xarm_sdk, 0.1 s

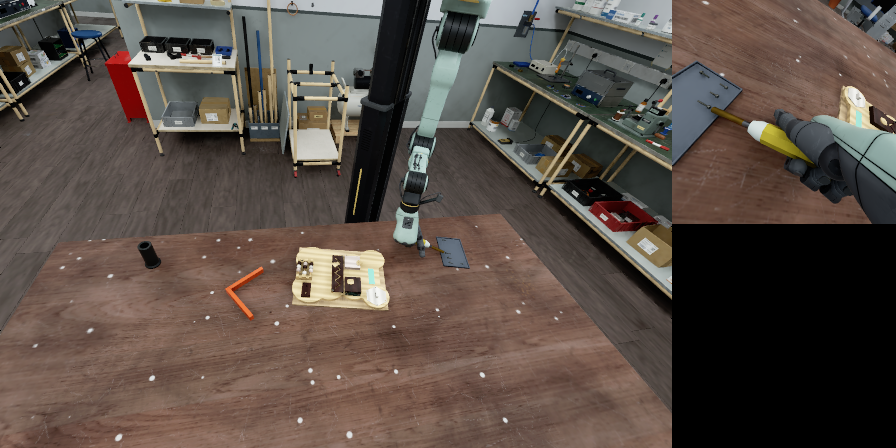R 223 -359 770, -16 37 -92, 40 -82 -40, 0, tips 80 114 95, 28 41 85, 7 38 70, -16 37 60. Base. Camera 407 -1215 1592, -37 64 -68, 82 57 9
arm.set_servo_cartesian([223.1, -359.4, 769.7, -156.3, -1.0, 25.7])
arm.set_gripper_position(0)
arm.move_thumb(80.3, 114.3, 94.9)
arm.move_index(28.0, 40.5, 84.7)
arm.move_middle(6.5, 38.4, 69.6)
arm.move_ring(-15.8, 37.1, 60.1)
base.move(0.0, 0.0, 0.0)

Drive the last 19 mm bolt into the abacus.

arm.set_servo_cartesian([226.0, -357.2, 768.6, -156.5, -1.2, 25.6])
arm.move_thumb(78.7, 114.0, 95.6)
arm.move_index(28.3, 40.9, 81.9)
arm.move_middle(6.4, 42.4, 68.5)
arm.move_ring(-15.9, 41.8, 58.5)
